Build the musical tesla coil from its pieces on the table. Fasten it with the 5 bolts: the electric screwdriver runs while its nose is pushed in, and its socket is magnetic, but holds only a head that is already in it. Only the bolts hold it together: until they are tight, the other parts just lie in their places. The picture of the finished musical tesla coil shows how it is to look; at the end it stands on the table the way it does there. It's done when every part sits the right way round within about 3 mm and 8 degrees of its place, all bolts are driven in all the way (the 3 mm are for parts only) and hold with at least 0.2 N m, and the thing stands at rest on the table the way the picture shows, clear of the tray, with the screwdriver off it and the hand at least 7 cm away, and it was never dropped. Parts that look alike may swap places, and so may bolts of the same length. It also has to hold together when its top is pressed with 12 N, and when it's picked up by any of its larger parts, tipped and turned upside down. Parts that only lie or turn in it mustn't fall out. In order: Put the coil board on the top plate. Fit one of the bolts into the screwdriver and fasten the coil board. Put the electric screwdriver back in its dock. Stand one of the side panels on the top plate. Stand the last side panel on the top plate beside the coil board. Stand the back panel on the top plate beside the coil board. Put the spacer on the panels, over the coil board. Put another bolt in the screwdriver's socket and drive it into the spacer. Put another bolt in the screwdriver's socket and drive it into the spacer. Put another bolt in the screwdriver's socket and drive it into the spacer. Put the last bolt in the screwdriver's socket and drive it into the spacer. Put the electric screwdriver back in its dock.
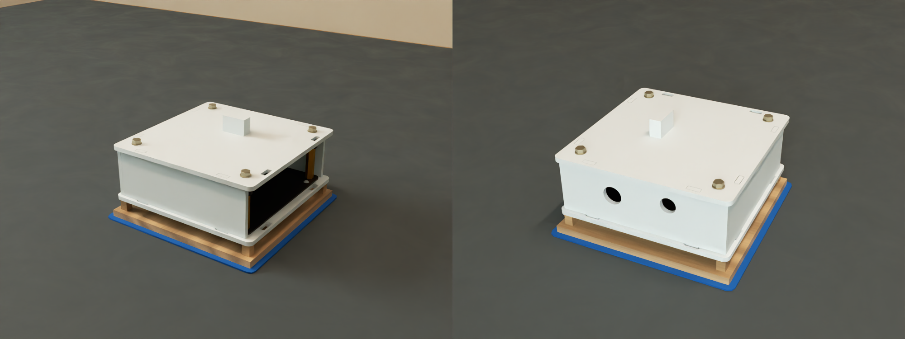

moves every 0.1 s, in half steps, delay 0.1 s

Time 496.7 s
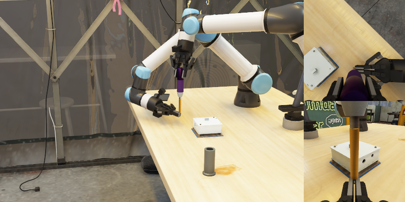C516 R527649722580520443442500418002 L530600719482595476418499557031

hold
hold
L500498500
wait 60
R500502500500500500514
R500502500500500500507
hold
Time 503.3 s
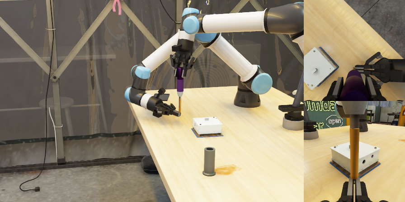C516 R527648722580519443442500418004 L530599719482595476418499557031

hold
hold
hold
R493498504
R482494513
